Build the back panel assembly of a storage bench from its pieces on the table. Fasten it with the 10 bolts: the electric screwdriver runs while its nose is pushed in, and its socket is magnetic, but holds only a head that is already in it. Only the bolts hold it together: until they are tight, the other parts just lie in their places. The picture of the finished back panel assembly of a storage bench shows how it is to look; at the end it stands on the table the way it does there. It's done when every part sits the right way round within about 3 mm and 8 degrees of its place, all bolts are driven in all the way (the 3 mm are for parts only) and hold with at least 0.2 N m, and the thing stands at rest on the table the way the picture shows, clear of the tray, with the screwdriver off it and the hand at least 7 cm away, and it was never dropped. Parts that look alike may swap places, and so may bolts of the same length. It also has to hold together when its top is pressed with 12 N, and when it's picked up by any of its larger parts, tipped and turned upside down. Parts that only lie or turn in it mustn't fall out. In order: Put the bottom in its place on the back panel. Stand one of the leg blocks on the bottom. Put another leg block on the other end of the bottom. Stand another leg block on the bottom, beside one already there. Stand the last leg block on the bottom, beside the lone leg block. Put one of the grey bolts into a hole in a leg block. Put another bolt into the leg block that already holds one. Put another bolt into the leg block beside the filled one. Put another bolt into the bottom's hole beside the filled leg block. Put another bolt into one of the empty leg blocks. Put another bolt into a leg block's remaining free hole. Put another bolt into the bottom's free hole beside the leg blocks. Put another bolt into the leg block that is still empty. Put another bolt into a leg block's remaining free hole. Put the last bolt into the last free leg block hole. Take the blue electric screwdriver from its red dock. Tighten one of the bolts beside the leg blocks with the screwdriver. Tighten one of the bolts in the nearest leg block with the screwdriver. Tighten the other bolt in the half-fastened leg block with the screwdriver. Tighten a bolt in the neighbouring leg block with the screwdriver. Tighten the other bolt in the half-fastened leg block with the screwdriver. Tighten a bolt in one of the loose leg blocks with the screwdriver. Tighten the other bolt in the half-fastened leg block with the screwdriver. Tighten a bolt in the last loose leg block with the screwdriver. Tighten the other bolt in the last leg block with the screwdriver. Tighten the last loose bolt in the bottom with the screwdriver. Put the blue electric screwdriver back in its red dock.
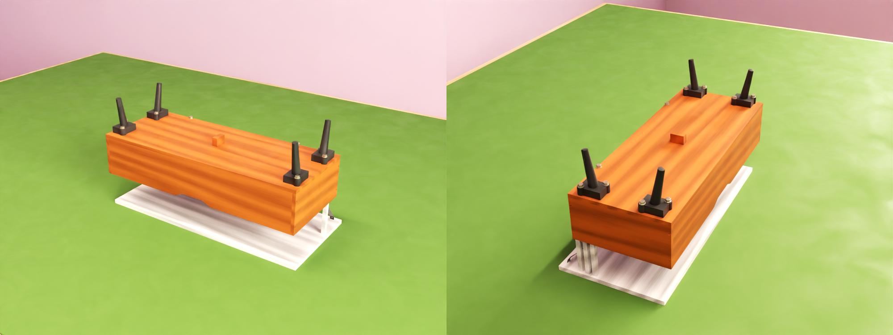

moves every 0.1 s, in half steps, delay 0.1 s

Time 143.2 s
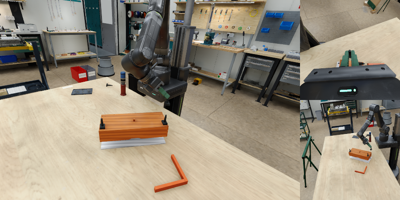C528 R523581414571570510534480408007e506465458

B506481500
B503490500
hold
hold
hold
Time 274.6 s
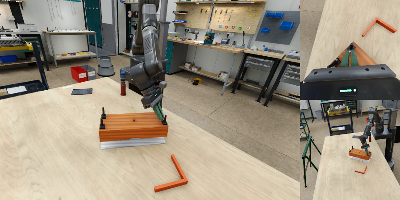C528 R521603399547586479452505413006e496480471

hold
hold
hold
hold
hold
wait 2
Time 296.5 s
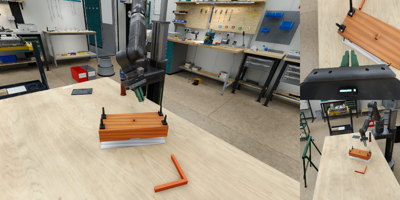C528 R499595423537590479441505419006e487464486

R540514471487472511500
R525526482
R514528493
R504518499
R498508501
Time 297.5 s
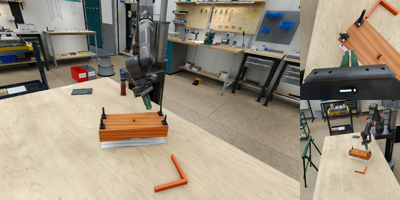C528 R506603418536591478451498413006e491470480

R501498502500498500500
hold
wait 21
R499500503
R499502503
R499506504
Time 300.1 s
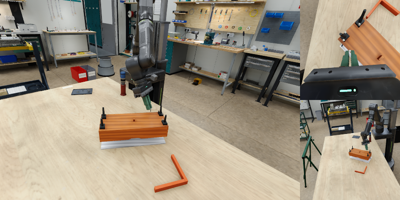C528 R506603418536591479452498412006e491470480

R499506504
R499504503
R501502502
R501504502
R501504502
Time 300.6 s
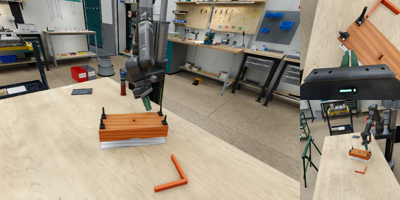C528 R506605418536591479452498412006e492471479

R498502501
hold
R499500503
hold
hold
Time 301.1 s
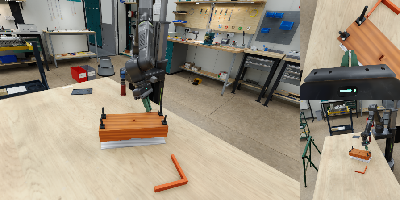C528 R506606418536591479452498412006e492472478

hold
hold
hold
hold
hold
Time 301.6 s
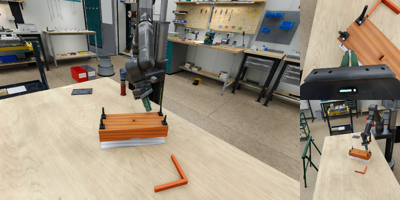C528 R506606418536591479452498412006e492472478

hold
hold
hold
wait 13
R501500502
R501502502
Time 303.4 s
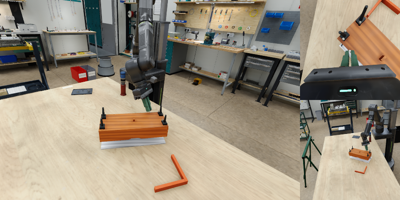C528 R506606418536591479452498412006e492472478

R501502502
R499502503
hold
hold
hold
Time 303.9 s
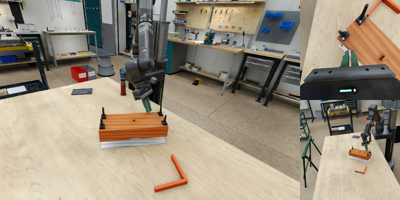C528 R506607418536591479452498412006e492472478

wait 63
R501498502500500500514
R501498502500500500504
R499496503
R490482508500502500500
R476466517502504499500
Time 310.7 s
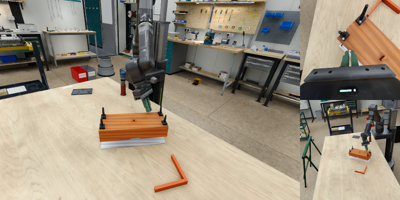C528 R505606418536591479452498412010e492472478

R451476535511512494500
R428498549518520491500
R415512554524526489500
R414516557526528490500
R411518560529528492500
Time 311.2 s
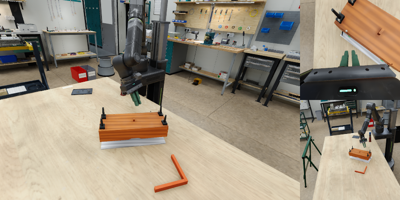C528 R486605431539591487436517425010e478469481

R409516560529526492500
R407516561527526492500
R410516562528528494500
R412516562530528495500
R412516562530528495500
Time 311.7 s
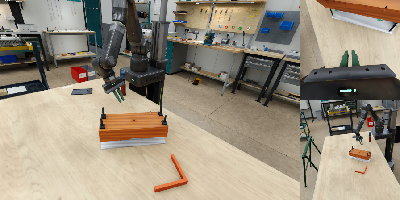C528 R463609445544590499423537448010e463472480

R411516560528528496500
R411514560529526498500
R411516560532526499500
R412518562530526500500
R411520560530526500500
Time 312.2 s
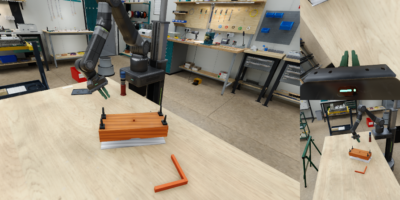C528 R438614461548587512415550482010e444478481

R411520560530526502500
R411518560530524502500
R413516559531524504500
R413516559533524503500
R411516560534524505500
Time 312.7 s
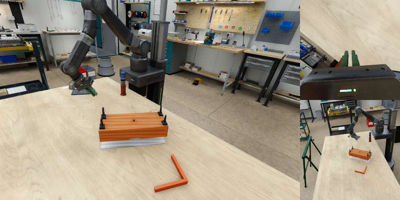C528 R411619479553581526415548521010e421491486

R410516558532524506500
R412514557532524506500
R413514559532522507500
R413514559532522507500
R415516558532522507500
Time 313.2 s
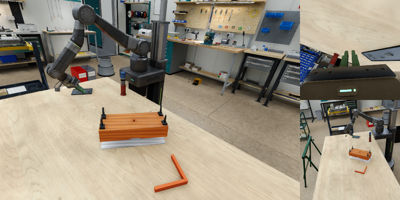C528 R389623494555575536421535550010e408501491

R414518557533520509500
R414518557533518509500
R418516555533518509500
R430512549529516509500
R444510539522512509500
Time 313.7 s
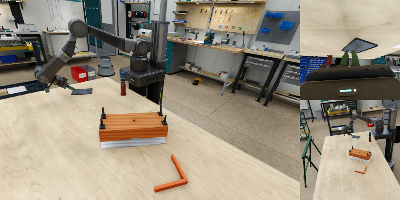C528 R364628510559565548432508573010e392523500

R463506526515506507500
R479504514508504504500
R493500505503502501500
hold
R502498499
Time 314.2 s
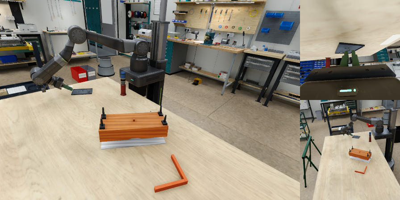C528 R358629514559563550435500576010e389529502

hold
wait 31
R510500505500498500500
R522502513500494500500
R532506518501492502500
R536510523501490502500
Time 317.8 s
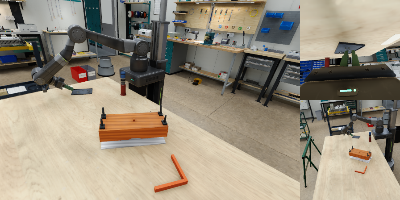C528 R361630516557563552433500574010e390526502

R530512519500492500500
R519516510
R505514502
R503508501
R502506499
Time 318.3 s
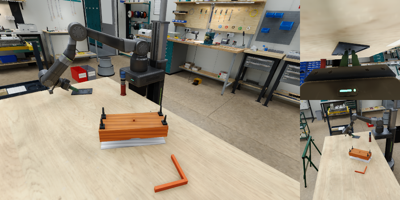C528 R365633519555563555429500571010e391525501

hold
R502508499
R503510501
R503510503501500502490
hold
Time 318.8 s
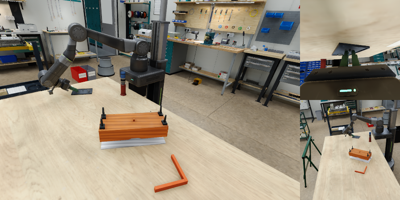C528 R365633519555563555429500571010e390526501

hold
hold
hold
hold
R502500499498500501500
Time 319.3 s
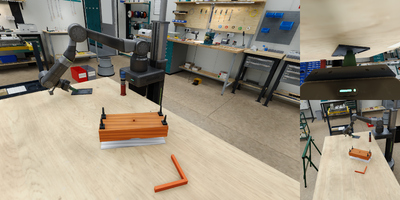C528 R366635519555563555429500571000e390526501

hold
hold
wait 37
R500500500500500500514
R500500500500500500513
hold
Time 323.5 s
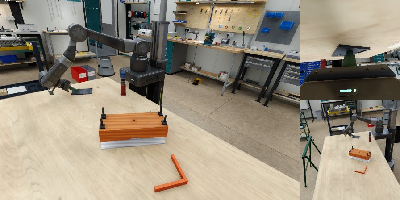C528 R366635519555563555429500571000e390526501

hold
hold
hold
R503498501499500503500
R503480501497496503500
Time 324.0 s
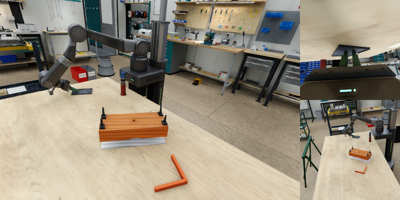C528 R366635519555563555429500571013e390526501

R501458502494490502500
R503450501488470507500
R507456502481446511500
R513468502483432512500
R518482502488428513500
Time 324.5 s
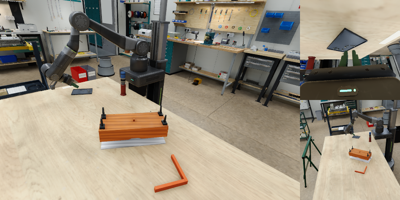C528 R366625520533572561412502547013e397510500

R520492501495426510500
R524498502503426509500
R524506502513428508500
R520512501520430508500
R513518502525436506500
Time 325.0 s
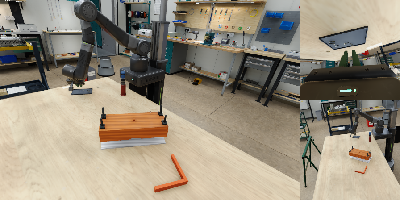C528 R372624520482571568402494480013e410497492

R509520501527444505500
R504518501523458504500
R502512499516474503500
R500504500510488503500
hold
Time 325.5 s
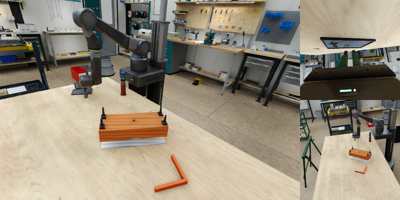C528 R374629520452555568418500442013e411507484

hold
hold
hold
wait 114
R503496503496504499500
R505492509483516500500
